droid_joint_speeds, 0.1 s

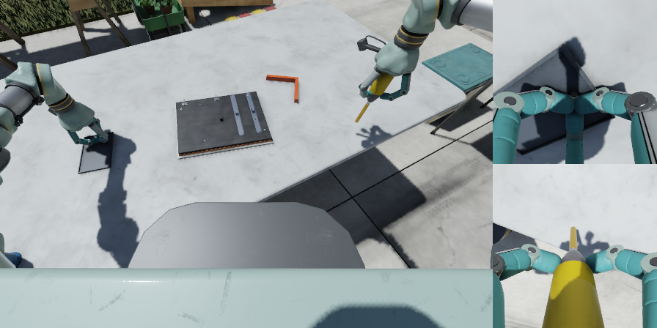R joints 101 44 -110 70 -108 97 -118, 590 -369 926, 0 -1 -100, 37 -93 1, 28, tips 0 -23 131, 18 10 132, -19 10 132. L joints 65 49 -70 46 -127 99 -26, 547 501 764, -4 -10 -99, 98 17 -6, 1, tips 0 8 133, 8 -5 133, -7 -4 133. Torso joints 334. Base. Head 0 59. Camera 96 0 1353, 52 0 -86, 0 -100 0

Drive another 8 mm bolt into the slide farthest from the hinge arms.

[0.00, 0.00, 0.00, 0.00, 0.00, 0.00, 0.00, 0.91, 0.000, 0.000, -0.009, 0.000, 0.000, 0.000, 0.000, 0.000, 0.000, 0.00, 0.00, 0.00, 0.00, 0.00, 0.00, 0.00, 1.00, 0.000, -0.012, -0.013, -0.022, 0.012, -0.018, 0.011, 0.007, -0.022, 0.000, 0.000, 0.000, 0.00, 0.00, 0.00]
